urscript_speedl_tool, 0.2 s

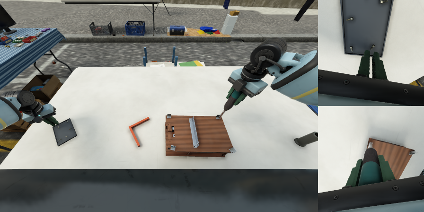R 329 377 336, 1 100 0, 44 -1 -90, 33. L -598 571 327, 1 100 0, -85 1 -53, 7. Base. Camera 611, 0 78 62, 100 0 0

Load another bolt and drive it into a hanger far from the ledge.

speedl(in_tool([-0.001, 0.007, -0.024, 0.00, 0.00, 0.00]), a=5) # right
rq_move(255) # right
speedl(in_tool([0.000, 0.000, 0.000, 0.00, 0.00, 0.00]), a=5) # left
rq_move(235) # left
set_base([0.000, 0.000, 0.00])
